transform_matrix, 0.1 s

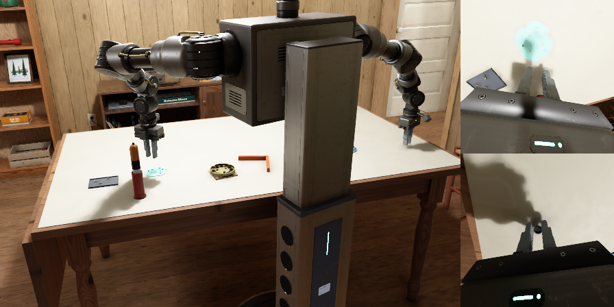R 219 -816 787, 0 0 -100, -22 97 0, 18. L 558 280 857, 0 0 -100, -82 -58 0, 21. Base. Camera -957 743 1509, 81 -44 -39, -49 -87 -3
right matrix: -0.975 -0.222 0.000 0.219 -0.222 0.975 0.000 -0.816 0.000 0.000 -1.000 0.787; gripper: 0.018
left matrix: 0.576 -0.818 0.002 0.558 -0.818 -0.576 0.001 0.280 0.000 -0.002 -1.000 0.857; gripper: 0.021
base: 0.000 0.000 0.000

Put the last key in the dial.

right matrix: -0.974 -0.226 0.000 0.224 -0.226 0.974 0.002 -0.797 0.000 0.001 -1.000 0.817; gripper: 0.012
left matrix: 0.576 -0.818 0.002 0.557 -0.818 -0.576 0.000 0.281 0.001 -0.002 -1.000 0.858
